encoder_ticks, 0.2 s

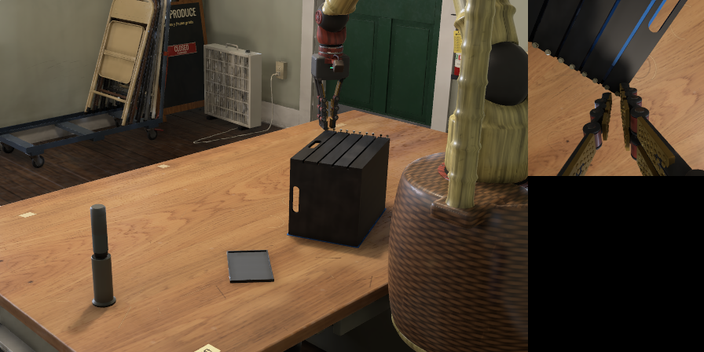R joints 21 28 30 76 0 46 11, 637 -230 225, -1 0 -100, 53 85 0, 12. Torso joints 311. Base. Camera -644 1264 778, 67 -66 -34, -70 -72 1
2286,2369,2386,2913,2050,2570,2174,12,311,0,0,2048

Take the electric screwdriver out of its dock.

2279,2346,2382,2927,2050,2583,2158,16,311,0,0,2048
